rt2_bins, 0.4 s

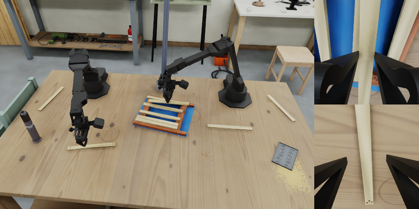R 546 -361 52, 0 0 -100, -98 -20 0, 56. L 212 46 73, 10 4 -99, -99 12 -10, 21. Camera 1300 84 1005, -74 -7 -66, -10 100 0

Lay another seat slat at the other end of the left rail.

0 128 128 128 128 128 128 37 104 113 117 123 149 113 187
